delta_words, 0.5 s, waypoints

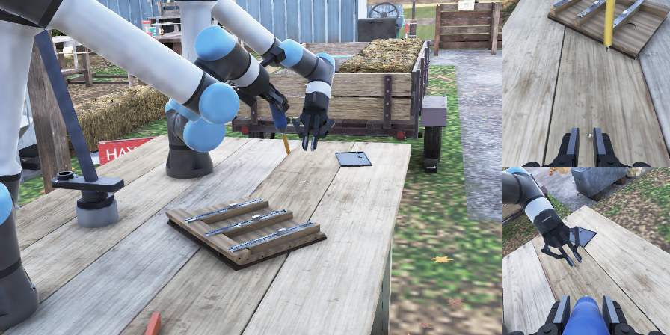R 51 251 1345, 48 58 66, 61 32 -72, 32. L 150 413 1554, -22 71 -67, -95 0 32, 14. Camera 524, -1 30 96, 100 5 0

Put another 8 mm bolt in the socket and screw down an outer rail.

R left 87 up 14 near 68 tipnear 22 tipleft 7 close 32 L right 0 tipaway 0
